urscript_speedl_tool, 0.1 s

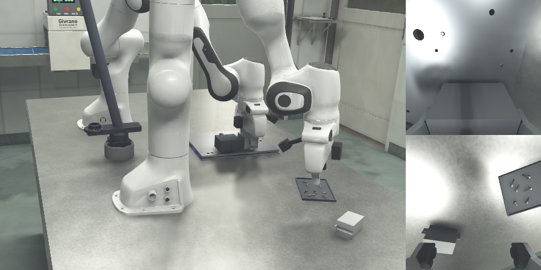R 323 474 1126, 9 100 1, 40 -5 92, 80. L 180 542 1575, 1 100 0, 30 0 -95, 66. Camera 591, 1 32 95, 100 -3 0

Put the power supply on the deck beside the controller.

speedl(in_tool([-0.099, -0.131, 0.054, 0.28, -0.33, 0.74]), a=5) # right
rq_move(0) # right
speedl(in_tool([0.000, 0.000, 0.000, 0.00, 0.00, 0.00]), a=5) # left
rq_move(78) # left
